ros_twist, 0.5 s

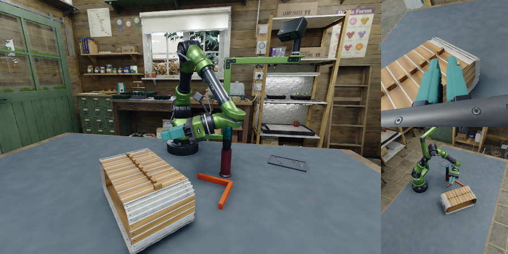R 353 26 195, 13 -95 -28, -99 -13 0, 12. Camera 864 198 366, -95 -17 -26, -18 98 0

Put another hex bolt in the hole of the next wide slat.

twist: {linear: {x: -0.059, y: 0.192, z: 0.097}, angular: {x: 0.67, y: 0.13, z: 0.19}}
gripper: {position: 0.024}
